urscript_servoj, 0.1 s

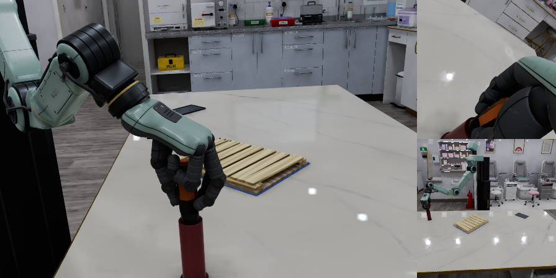R joints -7 40 79 23 -87 -32, 758 176 154, 1 2 -100, 71 70 2, 20, tips 20 35 149, 31 72 149, 7 77 149, -14 51 67. Torso joints 587. Base. Camera 1287 -96 445, -82 48 -32, 52 85 -5
servoj([-0.1183, 0.6896, 1.3790, 0.3930, -1.5207, -0.5660])
rq_move(211)
set_thumb([0.020, 0.035, 0.149])
set_index([0.031, 0.072, 0.149])
set_middle([0.007, 0.077, 0.149])
set_ring([-0.014, 0.051, 0.067])
set_torso([0.587])
set_base([0.000, 0.000, 0.0000])

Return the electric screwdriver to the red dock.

servoj([-0.1182, 0.6878, 1.3826, 0.3924, -1.5233, -0.5656])
rq_move(210)
set_thumb([0.020, 0.035, 0.148])
set_index([0.031, 0.073, 0.149])
set_base([0.000, 0.000, 0.0004])
